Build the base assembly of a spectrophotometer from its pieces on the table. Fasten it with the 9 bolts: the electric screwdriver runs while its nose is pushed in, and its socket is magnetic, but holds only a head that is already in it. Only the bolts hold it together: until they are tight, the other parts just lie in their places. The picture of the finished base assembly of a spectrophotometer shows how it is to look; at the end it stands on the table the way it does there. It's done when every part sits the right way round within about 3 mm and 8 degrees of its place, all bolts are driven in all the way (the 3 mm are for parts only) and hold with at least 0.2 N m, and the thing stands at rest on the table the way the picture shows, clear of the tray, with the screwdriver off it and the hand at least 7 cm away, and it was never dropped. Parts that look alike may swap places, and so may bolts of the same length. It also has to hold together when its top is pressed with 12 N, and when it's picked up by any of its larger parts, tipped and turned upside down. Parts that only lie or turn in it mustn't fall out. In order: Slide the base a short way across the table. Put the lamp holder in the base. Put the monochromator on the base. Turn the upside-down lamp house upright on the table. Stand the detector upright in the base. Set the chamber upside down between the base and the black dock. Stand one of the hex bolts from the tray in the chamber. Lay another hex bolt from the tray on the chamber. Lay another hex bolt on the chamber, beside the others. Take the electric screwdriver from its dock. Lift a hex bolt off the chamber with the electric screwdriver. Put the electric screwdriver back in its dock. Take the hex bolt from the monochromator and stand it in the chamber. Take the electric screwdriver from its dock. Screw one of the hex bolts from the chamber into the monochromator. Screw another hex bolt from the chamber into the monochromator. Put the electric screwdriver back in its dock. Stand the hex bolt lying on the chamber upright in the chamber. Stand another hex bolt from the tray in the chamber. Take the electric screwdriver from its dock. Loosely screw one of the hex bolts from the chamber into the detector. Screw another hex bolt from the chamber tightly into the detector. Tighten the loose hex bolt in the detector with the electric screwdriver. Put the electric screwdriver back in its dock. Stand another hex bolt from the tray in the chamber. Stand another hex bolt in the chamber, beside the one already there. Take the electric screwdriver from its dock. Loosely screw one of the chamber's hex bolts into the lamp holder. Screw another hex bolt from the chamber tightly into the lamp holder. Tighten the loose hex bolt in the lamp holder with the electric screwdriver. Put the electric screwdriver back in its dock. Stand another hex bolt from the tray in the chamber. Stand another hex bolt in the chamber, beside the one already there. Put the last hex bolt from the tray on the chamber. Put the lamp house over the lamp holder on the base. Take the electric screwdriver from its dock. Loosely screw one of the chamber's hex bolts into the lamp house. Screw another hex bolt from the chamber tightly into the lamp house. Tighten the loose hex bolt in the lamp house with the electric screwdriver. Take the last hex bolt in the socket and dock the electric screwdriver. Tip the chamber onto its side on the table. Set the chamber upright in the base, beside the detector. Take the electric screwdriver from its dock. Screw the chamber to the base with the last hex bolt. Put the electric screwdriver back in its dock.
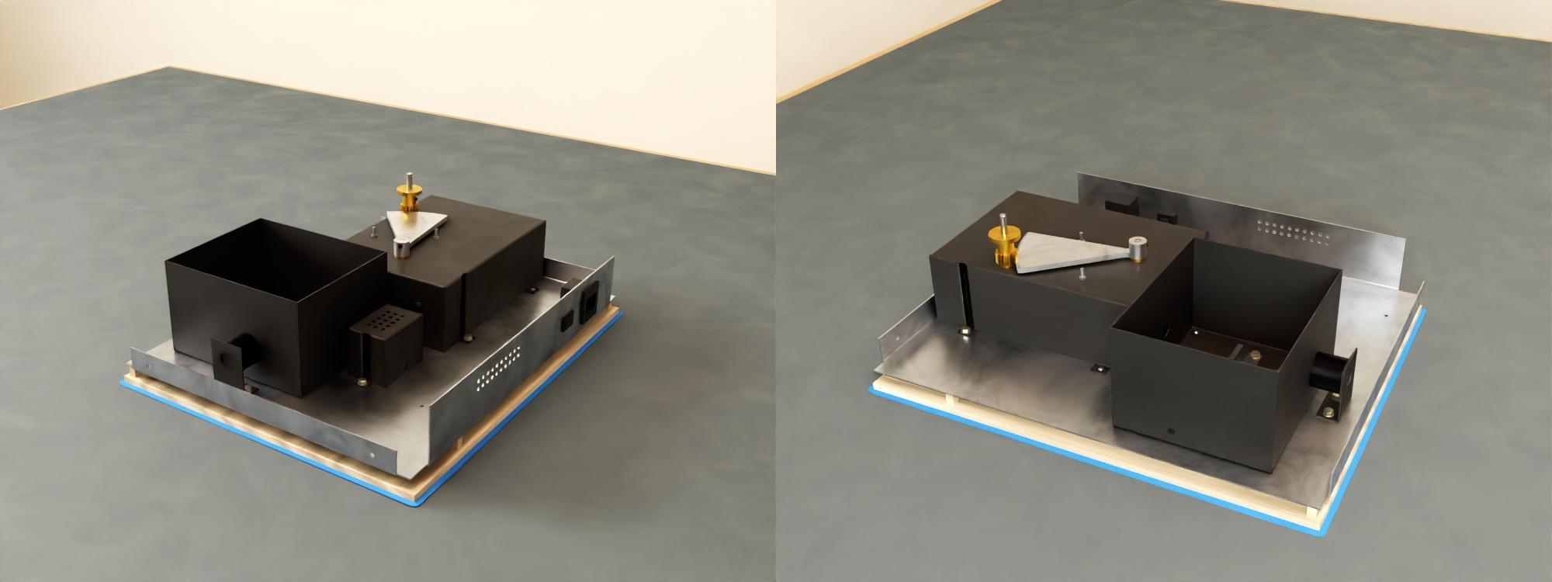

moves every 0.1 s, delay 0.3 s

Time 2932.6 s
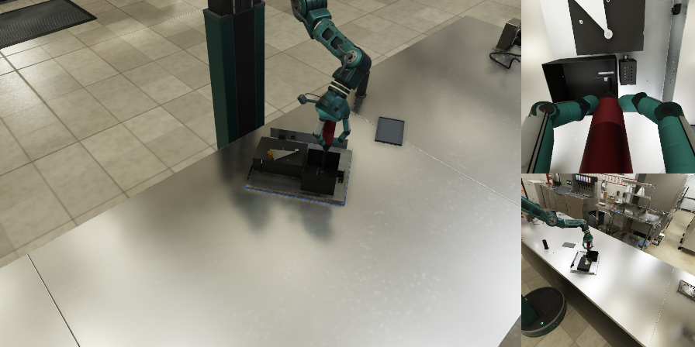C544 R550696490497600499575503566028t500478652i520511652m480511652e537622560

Ri467482477m533483478
Ri467482477m533483478
Rt500523488i467482477m533483478
Ri467482477m533483478
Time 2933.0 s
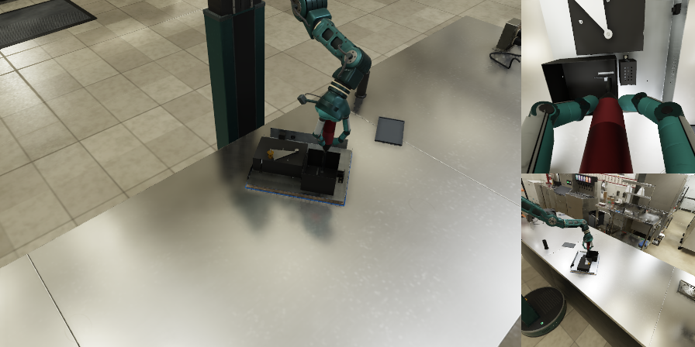C544 R550696490497600499575503566028t500478652i520511652m480511652e537622559

Ri467482477m533483478
Ri467482477m533483478
Ri467482477m533483478
Ri467482477m533483478
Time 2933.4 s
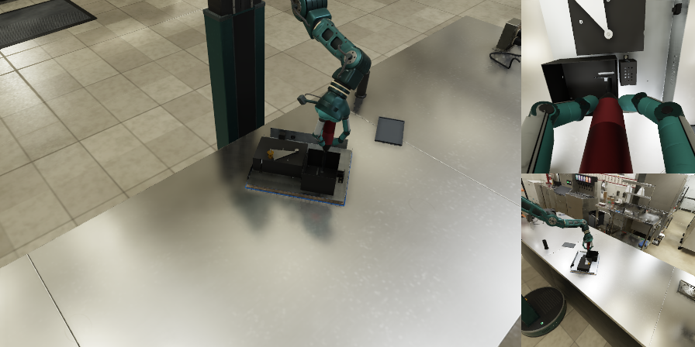C544 R550696490497600499575503566028t500478652i520511652m480511652e537622559

R500503501500501500500i467482477m532484478
Ri467482477m532484478
Ri467482477m532483478
Ri467482477m532483478
